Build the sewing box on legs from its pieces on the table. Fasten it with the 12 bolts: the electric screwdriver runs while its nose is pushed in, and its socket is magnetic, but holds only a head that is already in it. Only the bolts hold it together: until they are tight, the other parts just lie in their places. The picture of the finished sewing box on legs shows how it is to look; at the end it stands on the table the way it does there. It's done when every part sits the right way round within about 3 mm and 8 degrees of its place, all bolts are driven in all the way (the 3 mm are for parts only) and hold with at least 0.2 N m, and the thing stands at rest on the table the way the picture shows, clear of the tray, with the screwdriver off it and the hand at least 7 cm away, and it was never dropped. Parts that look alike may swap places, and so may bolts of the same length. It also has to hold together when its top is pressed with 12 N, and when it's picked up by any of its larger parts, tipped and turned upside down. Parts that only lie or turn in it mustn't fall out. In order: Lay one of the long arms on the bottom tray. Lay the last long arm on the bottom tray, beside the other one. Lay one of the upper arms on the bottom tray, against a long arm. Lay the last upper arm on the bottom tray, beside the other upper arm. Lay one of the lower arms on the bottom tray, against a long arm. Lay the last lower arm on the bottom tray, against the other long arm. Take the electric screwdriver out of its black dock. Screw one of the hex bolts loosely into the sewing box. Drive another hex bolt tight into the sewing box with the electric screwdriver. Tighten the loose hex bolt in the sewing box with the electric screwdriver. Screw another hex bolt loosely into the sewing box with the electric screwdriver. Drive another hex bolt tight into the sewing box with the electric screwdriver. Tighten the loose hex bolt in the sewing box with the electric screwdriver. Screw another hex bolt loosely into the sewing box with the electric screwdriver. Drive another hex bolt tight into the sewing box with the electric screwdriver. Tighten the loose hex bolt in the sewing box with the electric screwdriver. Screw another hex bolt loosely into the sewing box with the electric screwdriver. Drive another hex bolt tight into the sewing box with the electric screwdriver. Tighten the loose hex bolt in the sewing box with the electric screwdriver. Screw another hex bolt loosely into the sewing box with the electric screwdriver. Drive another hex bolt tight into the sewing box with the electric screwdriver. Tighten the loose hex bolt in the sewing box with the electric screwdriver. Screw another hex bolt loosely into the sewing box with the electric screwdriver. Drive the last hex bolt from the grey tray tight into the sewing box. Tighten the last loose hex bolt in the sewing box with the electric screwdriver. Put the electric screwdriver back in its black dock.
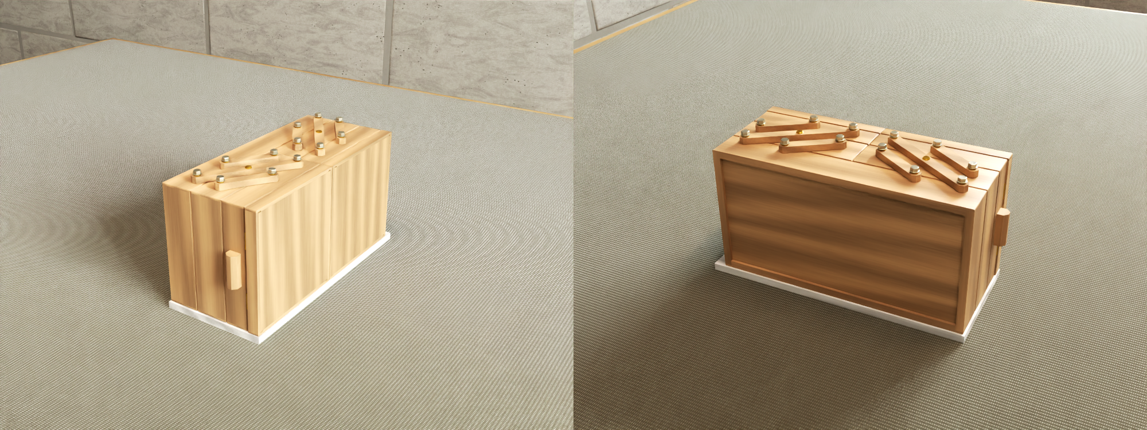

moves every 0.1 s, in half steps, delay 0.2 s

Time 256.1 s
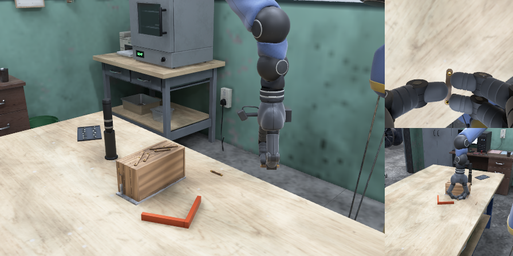C522 R546612471504599491508509599001t500487659i515511660m485511660e510472567

R418496558498488502500e515556625
R418496560496488501500e520558620
R416494559496488501500
R416492557495488503500
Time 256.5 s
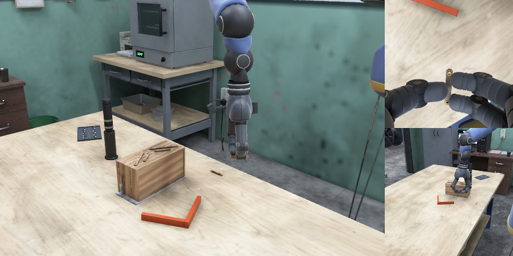C522 R527612484505599488498512599001t500487659i515511660m485511660e514481592

R418496556497488504500
R418494558497488504500
R418494558495488503500e525504560
R418496558495488503500
